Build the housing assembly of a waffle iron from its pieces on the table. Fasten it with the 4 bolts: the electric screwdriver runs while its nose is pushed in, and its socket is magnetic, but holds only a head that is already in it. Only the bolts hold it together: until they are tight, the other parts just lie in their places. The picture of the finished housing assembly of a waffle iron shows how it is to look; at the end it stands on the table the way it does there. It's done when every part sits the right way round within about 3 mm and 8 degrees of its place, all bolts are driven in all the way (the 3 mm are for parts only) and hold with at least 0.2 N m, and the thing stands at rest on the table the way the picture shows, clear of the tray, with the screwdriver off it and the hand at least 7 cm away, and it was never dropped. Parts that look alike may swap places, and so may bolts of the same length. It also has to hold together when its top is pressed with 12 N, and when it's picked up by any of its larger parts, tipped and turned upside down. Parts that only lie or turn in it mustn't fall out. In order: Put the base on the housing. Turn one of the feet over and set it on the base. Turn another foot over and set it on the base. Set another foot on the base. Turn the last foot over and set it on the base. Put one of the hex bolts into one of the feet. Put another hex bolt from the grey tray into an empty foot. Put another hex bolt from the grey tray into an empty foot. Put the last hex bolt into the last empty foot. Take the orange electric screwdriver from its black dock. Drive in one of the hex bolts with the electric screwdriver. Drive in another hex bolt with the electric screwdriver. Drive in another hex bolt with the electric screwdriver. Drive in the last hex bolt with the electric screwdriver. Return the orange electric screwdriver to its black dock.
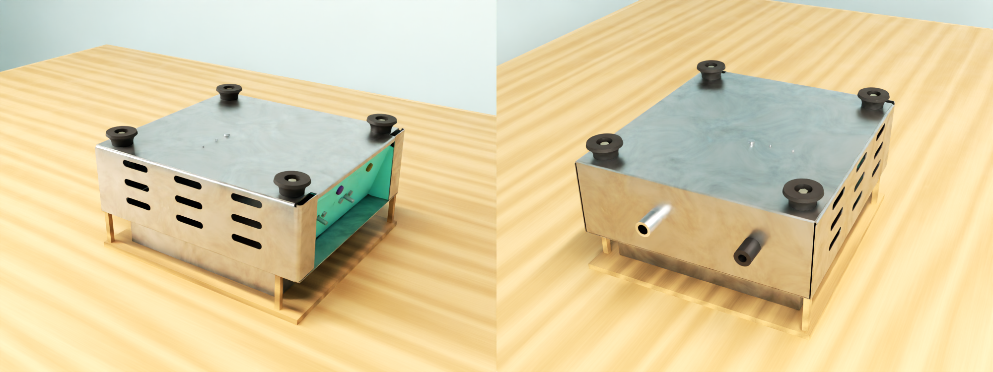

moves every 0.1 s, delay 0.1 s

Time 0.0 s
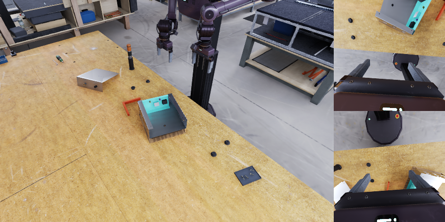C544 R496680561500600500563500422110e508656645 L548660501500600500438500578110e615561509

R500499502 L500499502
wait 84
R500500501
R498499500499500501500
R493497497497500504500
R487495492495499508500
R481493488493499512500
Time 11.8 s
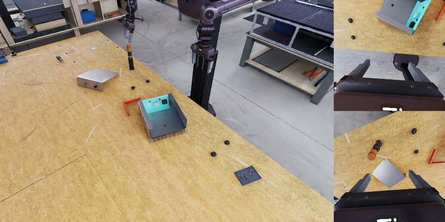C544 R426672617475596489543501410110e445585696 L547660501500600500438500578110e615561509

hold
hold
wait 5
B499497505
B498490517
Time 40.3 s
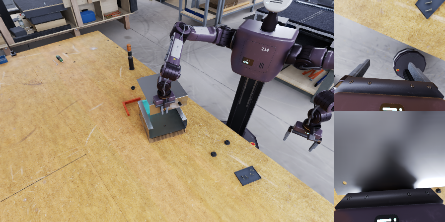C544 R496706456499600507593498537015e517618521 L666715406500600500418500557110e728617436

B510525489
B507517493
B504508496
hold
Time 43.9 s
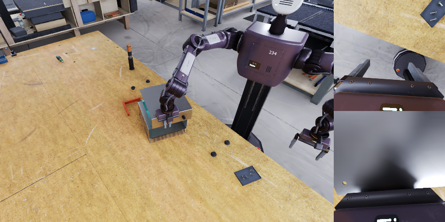C544 R499713434499600506594498534015e536627492 L668715396500600500419500559110e732617421

R499529507
R499524512
R498519514
R499513513
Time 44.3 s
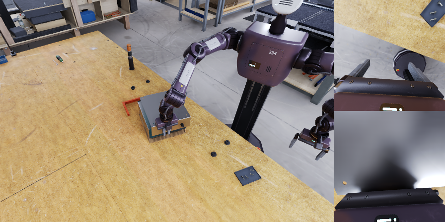C544 R498726435499600506594499534015e535634493 L668715396500600500419500559110e732617421

R500508511
R501502508
hold
R502498504
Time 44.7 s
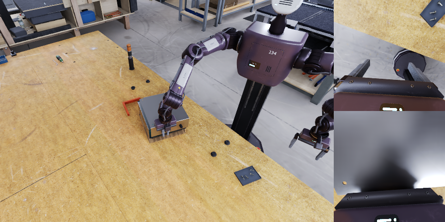C544 R497730437499600506594499534015e533635494 L668715396500600500419500559110e732617421

hold
hold
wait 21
R502498505
R502499506502500499500
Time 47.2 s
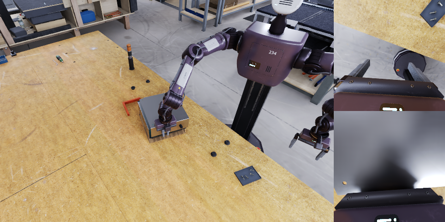C544 R497730437499600506594499534015e534635494 L668715396500600500419500559110e732617421

R501499506501500499500
R501500507501500499500
R500500508
R500501508501500499500
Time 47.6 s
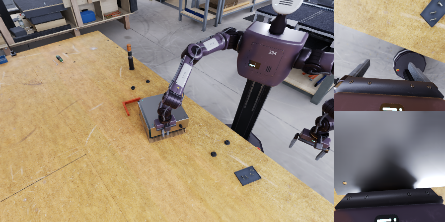C544 R497731438500600505594498534015e532635496 L668715396500600500419500559110e732617421

R500500507
R500499508
R500498507
R500498506502499500500
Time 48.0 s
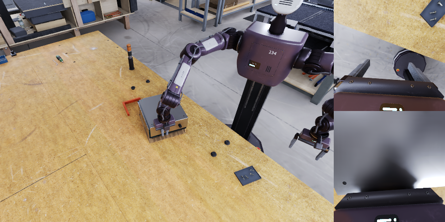C544 R496732440501600504594497533015e531635498 L668715396500600500419500559110e732617421

R499498506
R498498505
R498498505
R499498505
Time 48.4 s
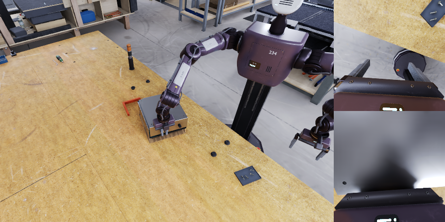C544 R495732439501600504594497533015e532636497 L668715396500600500419500559110e732617421

R499498505
R499497505
R499497505
hold
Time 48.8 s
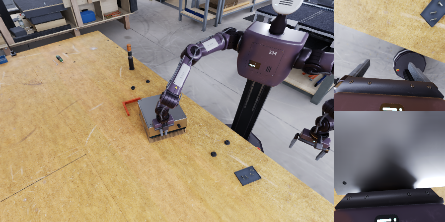C544 R494732439501600504594497534015e532636496 L668715396500600500419500559110e732617421

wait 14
R502498505
R502499505
R502500505
R502500505501500499500
